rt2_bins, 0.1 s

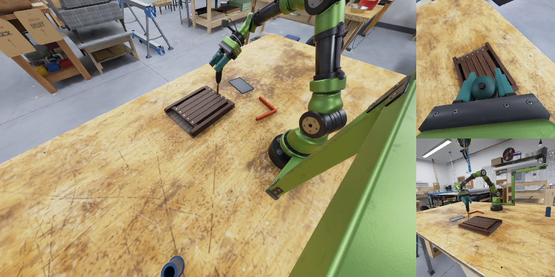R 481 -22 200, 23 73 -64, 95 -30 0, 41. Camera 32 450 536, 41 -40 -82, -69 -72 0

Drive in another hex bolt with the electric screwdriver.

0 128 128 131 128 128 128 169
